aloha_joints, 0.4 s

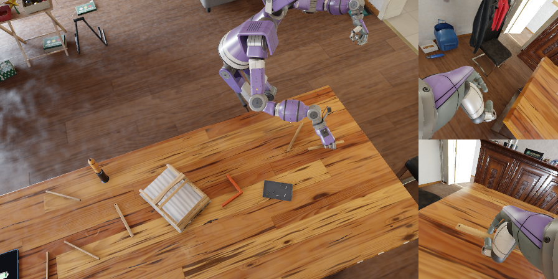R joints 45 45 -14 90 17 -63 67, 582 -423 820, 26 11 -96, 68 -73 10, 3, tips 18 33 107, 18 58 108, 6 45 63, -10 43 56. L joints 57 48 -13 97 80 -80 54, 532 228 963, -16 -78 -60, -89 -15 43, 12, tips 17 -28 106, 17 -67 107, 6 -43 74, -10 -40 66. Torso joints 418. Base. Camera 490 -1496 2397, -28 46 -84, 90 42 -7
[0.997, 0.846, -0.223, 1.693, 1.390, -1.391, 0.943, 0.13, 0.017, -0.028, 0.106, 0.017, -0.067, 0.107, 0.006, -0.043, 0.074, -0.010, -0.040, 0.066, 0.780, 0.786, -0.245, 1.573, 0.295, -1.104, 1.171, 0.03, 0.018, 0.033, 0.107, 0.018, 0.058, 0.108, 0.006, 0.045, 0.063, -0.010, 0.043, 0.056, 0.418, 0.000, 0.000, 0.000]

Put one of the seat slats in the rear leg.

[0.922, 0.760, -0.181, 1.632, 1.430, -1.308, 1.107, 0.13, 0.017, -0.027, 0.106, 0.017, -0.067, 0.107, 0.006, -0.042, 0.073, -0.010, -0.040, 0.066, 0.826, 0.842, -0.351, 1.639, 0.447, -1.061, 0.958, 0.00, 0.018, 0.038, 0.105, 0.019, 0.053, 0.105, 0.006, 0.044, 0.063, -0.010, 0.042, 0.056, 0.418, 0.000, 0.000, 0.000]
